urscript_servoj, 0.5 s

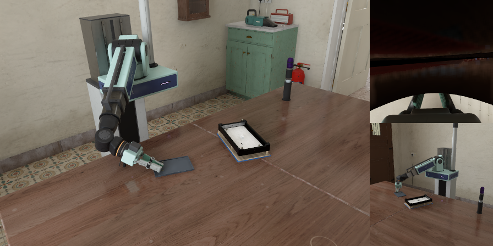R joints 42 66 41 40 72 -71 71, 583 -206 20, 73 55 -41, -60 80 0, 5. Torso joints 605. Base. Camera 1396 -670 658, -72 53 -44, 61 79 -5
servoj([0.7327, 1.1484, 0.041, 0.040, 1.2488, -1.2383, 1.2447])
rq_move(241)
set_torso([0.605])
set_base([0.000, 0.000, 0.0000])

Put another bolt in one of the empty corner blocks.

servoj([0.6359, 1.2702, 0.026, 0.025, 1.0827, -1.2031, 1.4350])
rq_move(255)
